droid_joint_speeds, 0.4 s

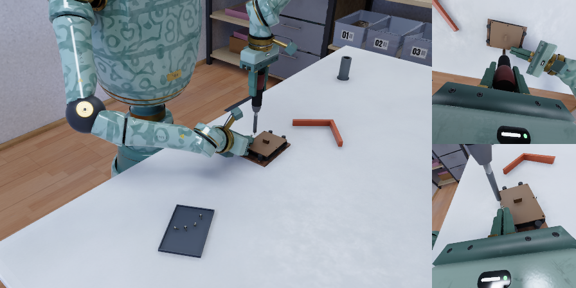R joints 41 27 -65 82 -85 49 -92, 433 21 801, -1 90 -44, 100 1 0, 2. L joints 105 21 -108 105 -112 87 57, 428 57 950, -1 0 -100, 0 -100 0, 34. Torso joints 329. Base. Camera 1022 -780 1446, -55 62 -55, 75 67 0

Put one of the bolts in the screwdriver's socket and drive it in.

[0.00, -0.02, 0.00, -0.04, 0.01, 0.01, -0.03, 1.00, 0.00, 0.00, 0.00, 0.00, 0.00, 0.00, 0.00, 0.78, 0.000, 0.000, 0.000, 0.000]
